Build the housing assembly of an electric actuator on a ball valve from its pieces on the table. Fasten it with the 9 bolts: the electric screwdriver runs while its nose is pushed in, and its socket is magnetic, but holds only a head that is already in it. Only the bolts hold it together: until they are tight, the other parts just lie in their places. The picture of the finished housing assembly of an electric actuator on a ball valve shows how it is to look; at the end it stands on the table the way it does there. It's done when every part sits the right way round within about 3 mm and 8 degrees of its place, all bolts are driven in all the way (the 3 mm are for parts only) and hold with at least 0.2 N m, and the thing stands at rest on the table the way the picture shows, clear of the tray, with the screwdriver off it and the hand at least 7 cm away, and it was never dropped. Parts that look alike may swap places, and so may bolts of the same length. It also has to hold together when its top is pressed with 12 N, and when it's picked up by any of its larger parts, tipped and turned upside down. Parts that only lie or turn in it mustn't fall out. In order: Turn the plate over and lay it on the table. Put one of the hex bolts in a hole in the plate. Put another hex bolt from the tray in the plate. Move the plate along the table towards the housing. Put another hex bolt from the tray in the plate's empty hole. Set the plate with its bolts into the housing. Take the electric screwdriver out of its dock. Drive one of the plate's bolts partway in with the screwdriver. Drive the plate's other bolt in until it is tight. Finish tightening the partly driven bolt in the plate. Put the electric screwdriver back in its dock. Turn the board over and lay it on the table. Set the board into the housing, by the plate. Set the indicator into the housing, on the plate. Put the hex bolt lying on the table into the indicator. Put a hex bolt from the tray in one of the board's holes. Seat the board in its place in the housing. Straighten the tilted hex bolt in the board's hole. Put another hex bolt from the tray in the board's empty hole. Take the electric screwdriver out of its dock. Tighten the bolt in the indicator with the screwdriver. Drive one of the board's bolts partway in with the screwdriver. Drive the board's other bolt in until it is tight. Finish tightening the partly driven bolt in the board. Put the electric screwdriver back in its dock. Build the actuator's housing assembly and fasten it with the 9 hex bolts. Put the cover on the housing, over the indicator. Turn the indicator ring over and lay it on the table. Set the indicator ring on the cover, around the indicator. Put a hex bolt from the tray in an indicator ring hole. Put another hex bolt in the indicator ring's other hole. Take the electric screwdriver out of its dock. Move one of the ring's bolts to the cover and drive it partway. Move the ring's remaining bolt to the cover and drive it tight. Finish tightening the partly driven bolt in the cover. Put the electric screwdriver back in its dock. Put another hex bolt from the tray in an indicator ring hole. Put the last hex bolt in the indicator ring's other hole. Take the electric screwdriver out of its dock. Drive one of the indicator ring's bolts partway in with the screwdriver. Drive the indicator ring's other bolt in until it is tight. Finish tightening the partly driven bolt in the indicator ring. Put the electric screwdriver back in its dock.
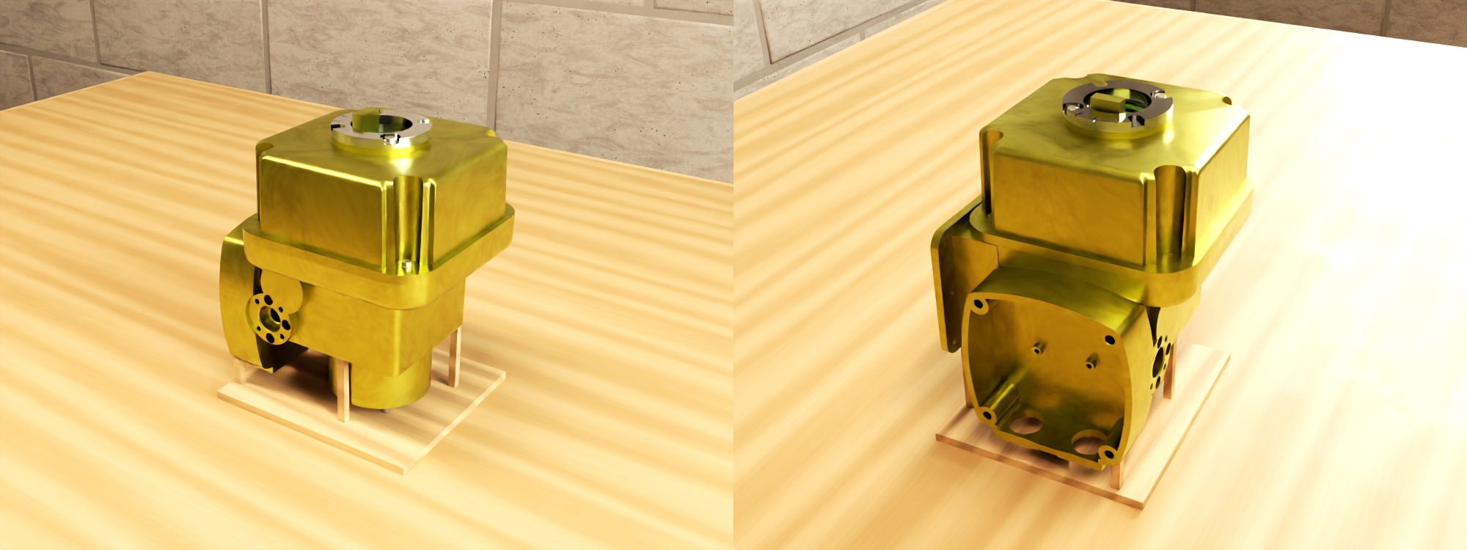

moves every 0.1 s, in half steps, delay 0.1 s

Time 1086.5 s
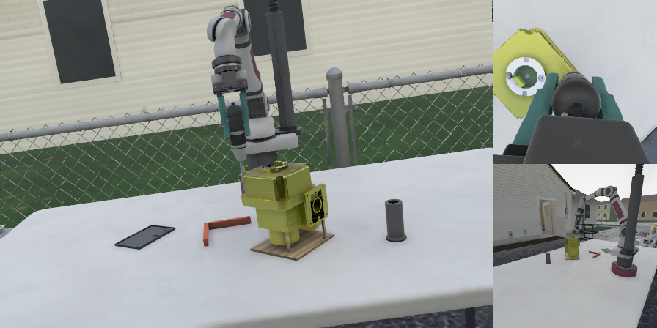C513 R489555545502595470400500495036

hold
R500498500
hold
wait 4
R502500500
R502502500
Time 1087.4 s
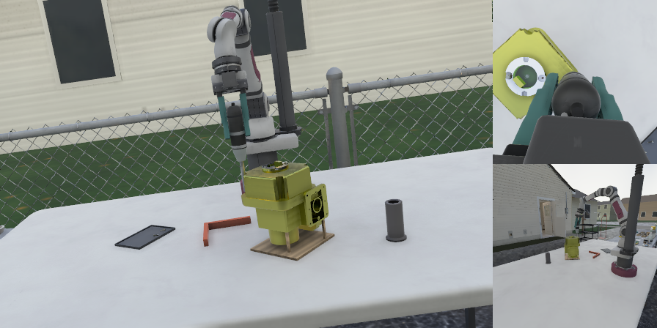C513 R489555545502595470400500495036

R500504500
R500504500
hold
hold
hold
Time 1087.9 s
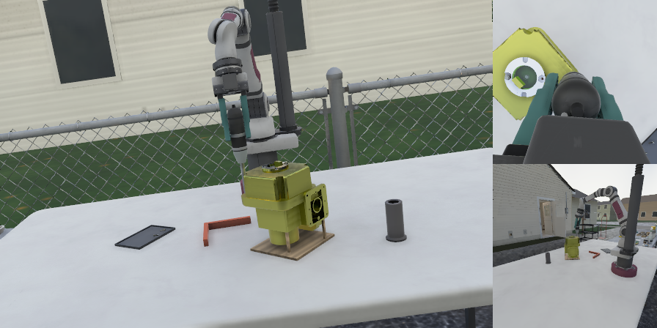C513 R489556545501595470400500495036

hold
hold
hold
hold
hold
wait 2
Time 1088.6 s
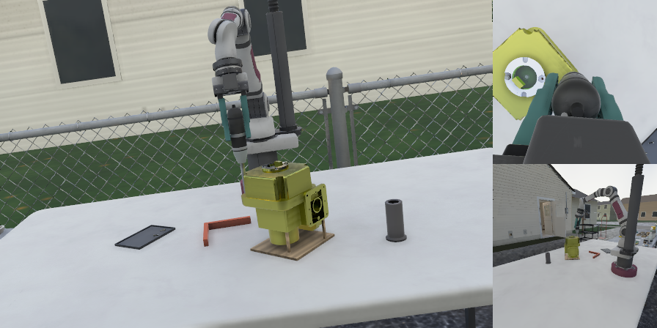C513 R489556545501595470400500495036

hold
hold
hold
hold
hold
hold
